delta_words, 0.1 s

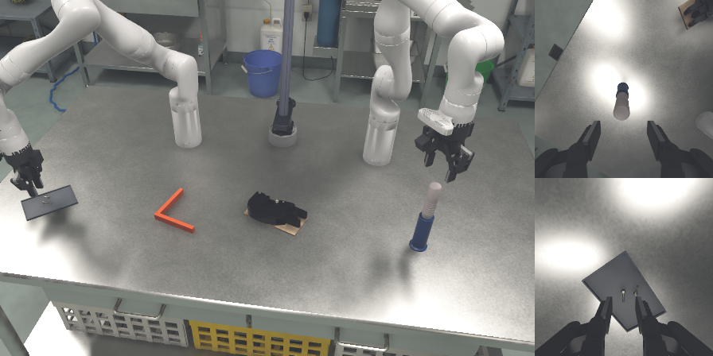R -682 906 1057, 7 100 -1, 5 0 100, 32. L 415 704 893, 0 100 0, -48 0 88, 62. Camera 978, 0 64 77, 100 0 0

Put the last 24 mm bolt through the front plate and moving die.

R down 12 tipaway 0 close 15 L right 0
